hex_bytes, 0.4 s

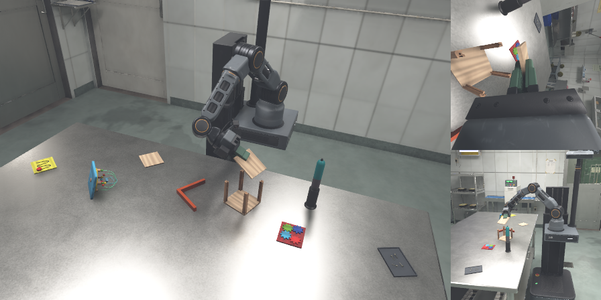R 102 660 983, 85 44 -29, 35 -88 -31, 4. Base. Camera 872, 3 54 84, 100 -5 0

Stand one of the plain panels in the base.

7EB94B824B737FD941FEB800800800
